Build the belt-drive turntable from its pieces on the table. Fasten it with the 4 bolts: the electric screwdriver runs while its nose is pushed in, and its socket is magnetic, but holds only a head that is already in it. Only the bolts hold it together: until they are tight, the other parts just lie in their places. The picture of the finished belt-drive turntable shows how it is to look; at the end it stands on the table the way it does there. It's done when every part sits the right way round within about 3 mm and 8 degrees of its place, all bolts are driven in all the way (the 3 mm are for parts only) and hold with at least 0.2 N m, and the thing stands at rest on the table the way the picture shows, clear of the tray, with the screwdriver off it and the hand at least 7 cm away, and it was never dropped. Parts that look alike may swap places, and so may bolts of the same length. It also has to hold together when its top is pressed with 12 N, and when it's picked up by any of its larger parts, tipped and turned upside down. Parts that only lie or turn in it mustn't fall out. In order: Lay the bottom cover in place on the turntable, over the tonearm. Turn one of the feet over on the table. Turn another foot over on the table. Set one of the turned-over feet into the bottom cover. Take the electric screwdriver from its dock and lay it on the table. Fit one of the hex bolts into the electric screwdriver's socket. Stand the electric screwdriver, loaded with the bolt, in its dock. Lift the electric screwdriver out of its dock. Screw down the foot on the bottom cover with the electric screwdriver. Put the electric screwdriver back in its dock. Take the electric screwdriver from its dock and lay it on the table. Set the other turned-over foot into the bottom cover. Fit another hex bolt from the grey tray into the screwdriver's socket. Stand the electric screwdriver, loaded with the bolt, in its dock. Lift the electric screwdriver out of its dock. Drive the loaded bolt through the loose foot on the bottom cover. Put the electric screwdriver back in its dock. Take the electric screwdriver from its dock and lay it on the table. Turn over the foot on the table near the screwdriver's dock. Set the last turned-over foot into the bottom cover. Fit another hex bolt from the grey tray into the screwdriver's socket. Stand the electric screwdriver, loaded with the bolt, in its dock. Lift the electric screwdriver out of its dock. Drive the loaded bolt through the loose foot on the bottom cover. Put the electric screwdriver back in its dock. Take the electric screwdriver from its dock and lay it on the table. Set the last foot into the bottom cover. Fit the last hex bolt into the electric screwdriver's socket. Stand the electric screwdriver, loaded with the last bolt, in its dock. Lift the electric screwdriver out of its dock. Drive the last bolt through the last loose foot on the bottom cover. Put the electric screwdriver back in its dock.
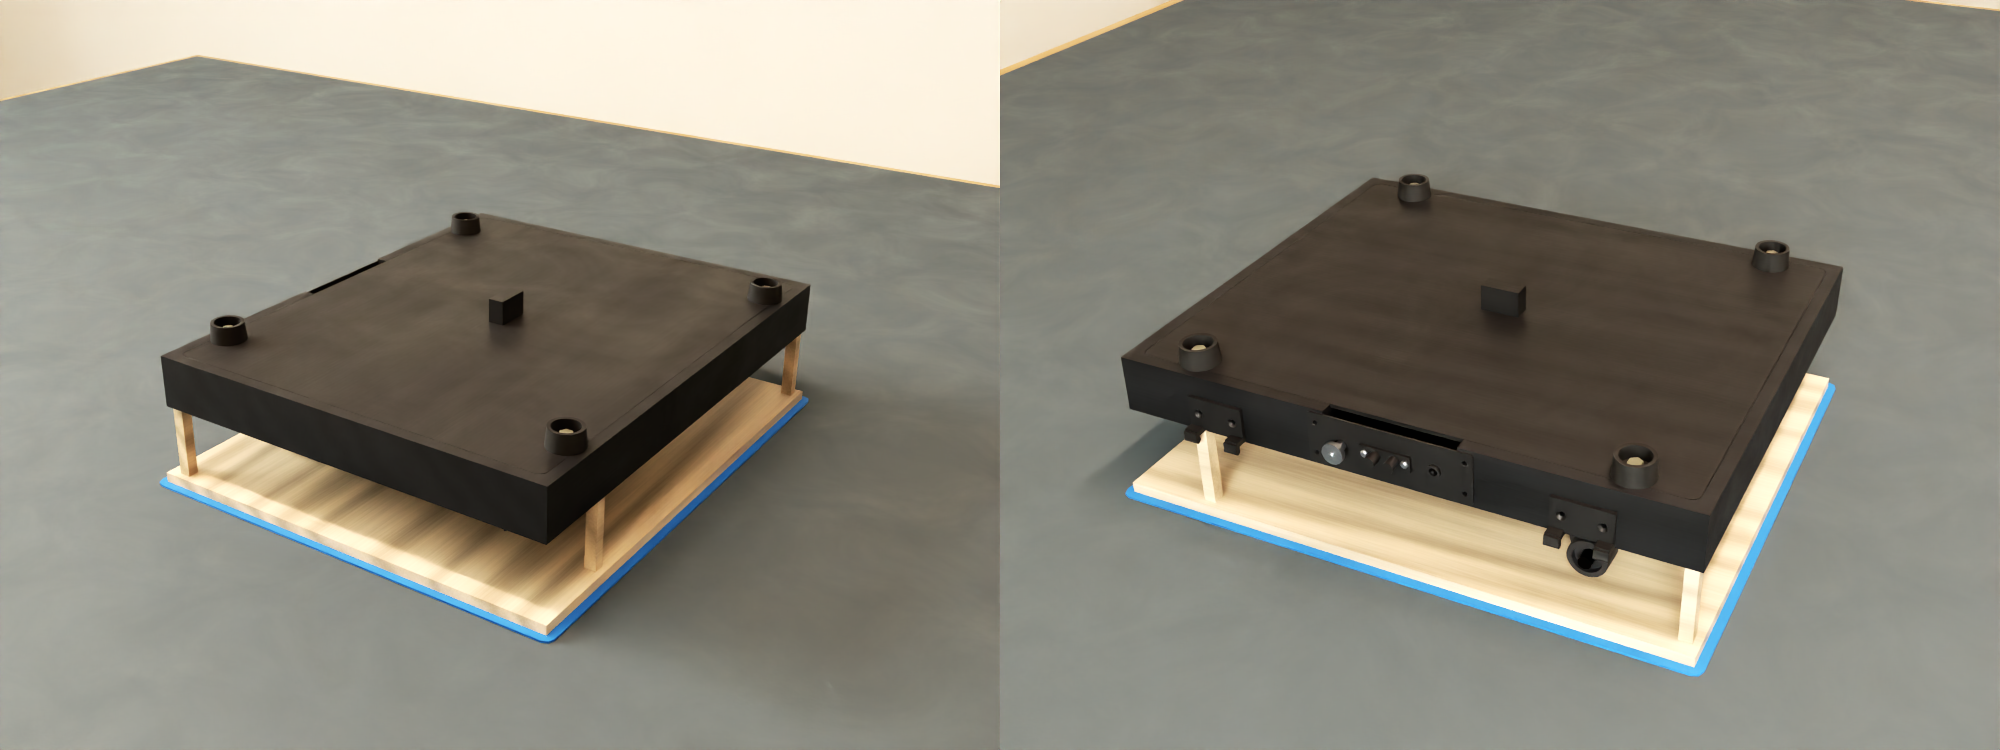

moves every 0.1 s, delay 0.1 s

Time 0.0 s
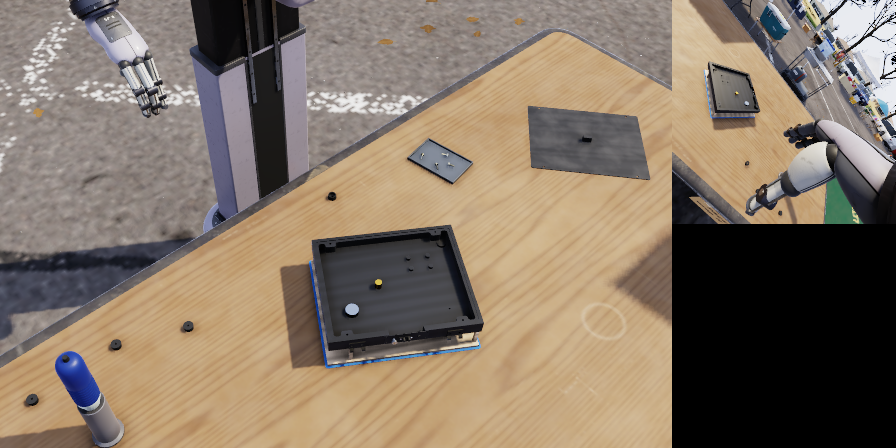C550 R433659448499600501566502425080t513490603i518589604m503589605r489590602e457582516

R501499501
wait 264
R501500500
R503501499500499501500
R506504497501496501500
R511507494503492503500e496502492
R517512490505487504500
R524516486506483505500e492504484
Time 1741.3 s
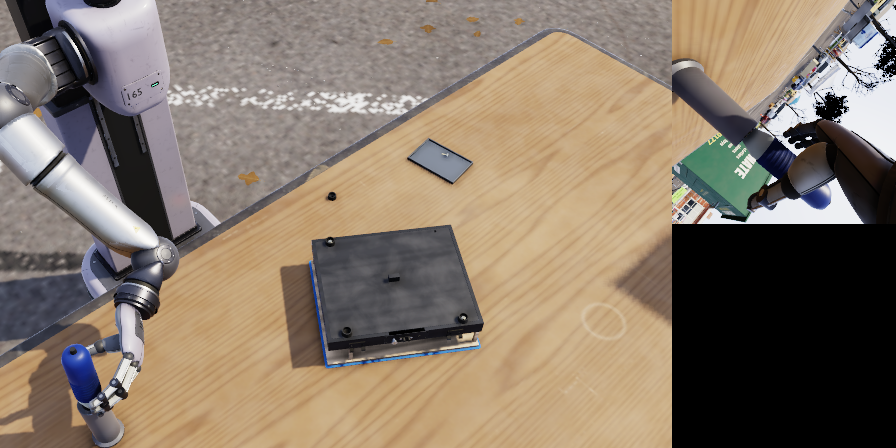C550 R418716361422514439562500421080t512490603i518588604m503589605r490590602e386660434

Rm500501500
hold
hold
hold
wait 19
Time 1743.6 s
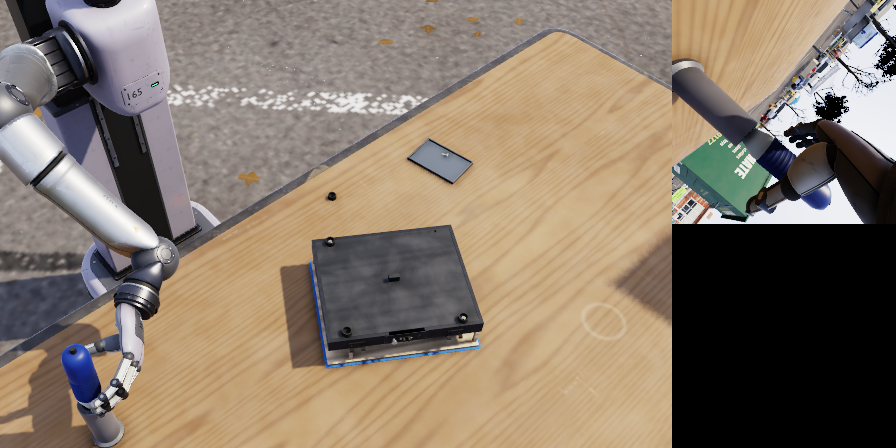C550 R418716361422514439562500421080t512489603i518589604m503590605r489590602e386660434

hold
hold
hold
hold
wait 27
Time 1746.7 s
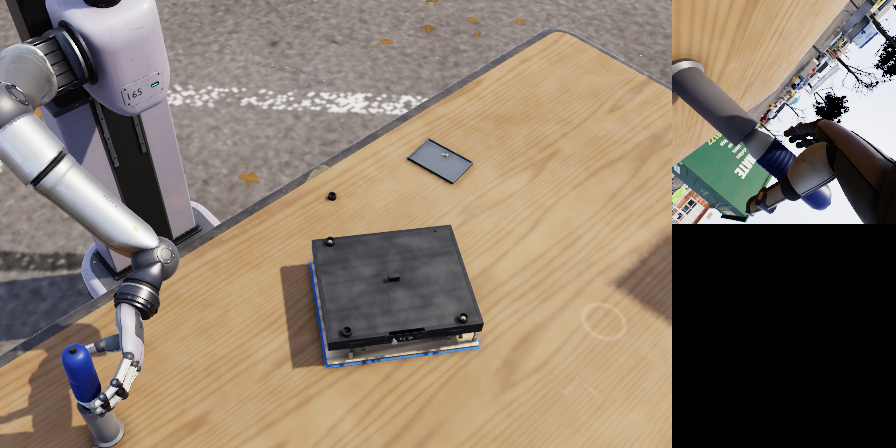C550 R418716361422514439562500421080t512489603i518589604m503590605r489590602e386660434

hold
hold
hold
hold
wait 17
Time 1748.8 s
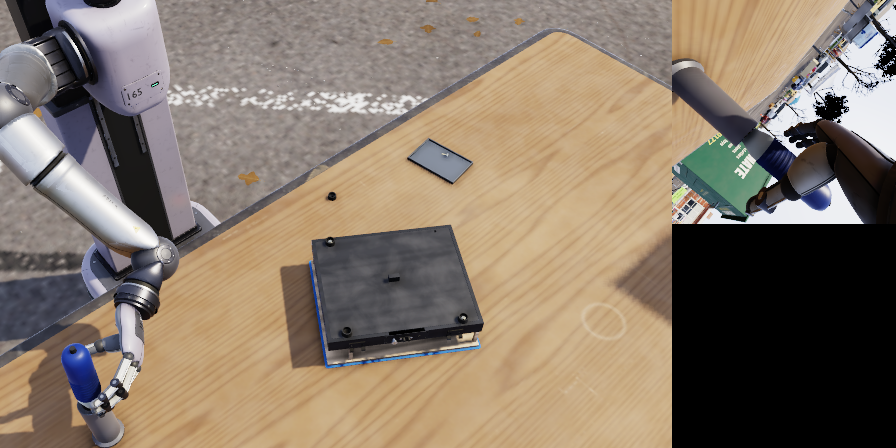C550 R418716361422514439562500421080t512489603i518589604m503590605r489590602e386660434

hold
hold
hold
hold
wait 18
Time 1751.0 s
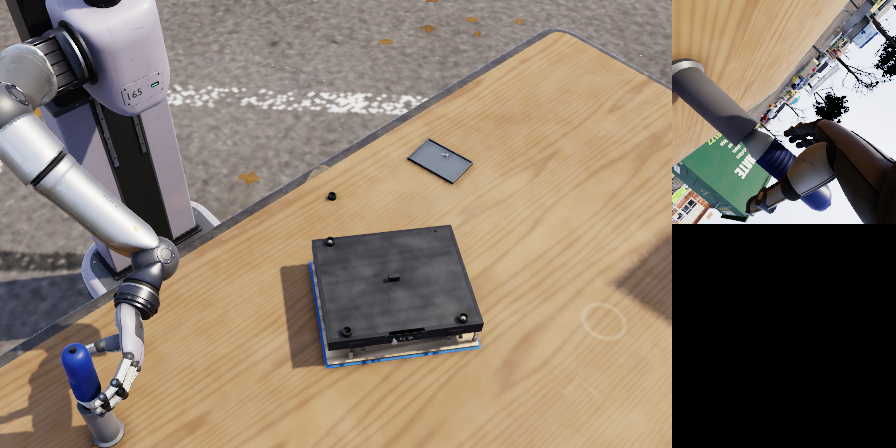C550 R418716361422514439562500421080t512489603i518589604m503590605r489590602e386660434

hold
hold
hold
hold
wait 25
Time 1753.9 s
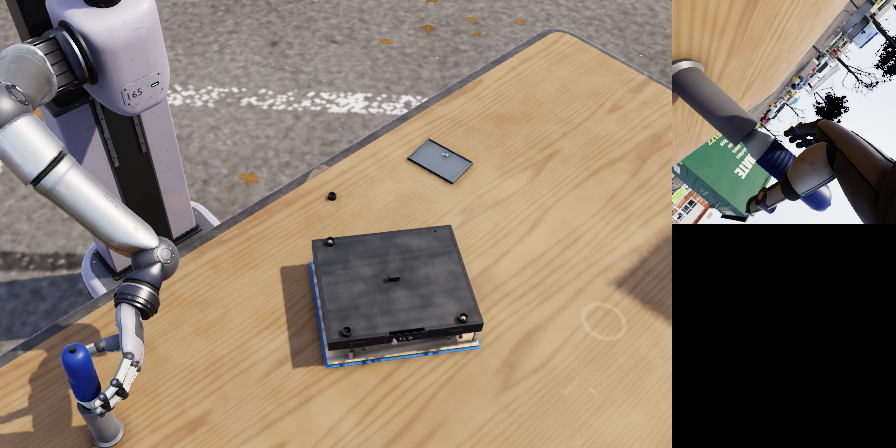C550 R418716361422514439562500421080t512489603i518589604m503590605r489590602e386660434

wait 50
R499500500501500501500
R497501499503500502500
R494503497507499503500
R492505495510498505500
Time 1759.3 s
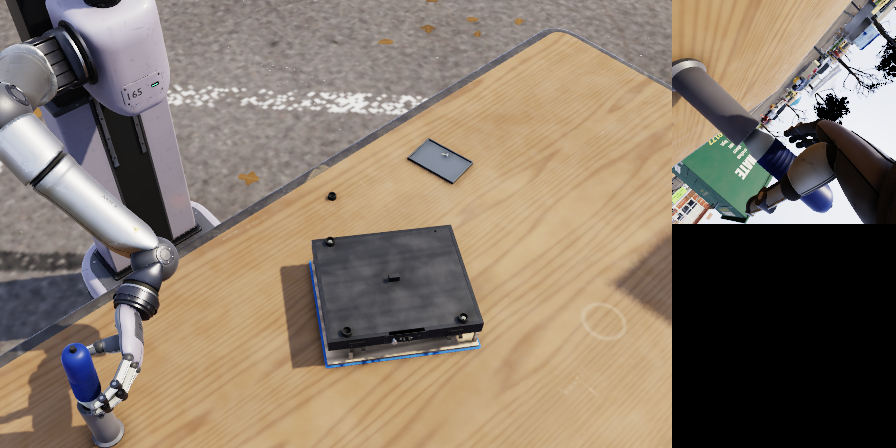C550 R418717361422515439562503422080t512489603i518589604m503590605r489590602e386659434

R489507493513497507500
R487509491515496509500
R486510490516496509500
R487509490516496509500
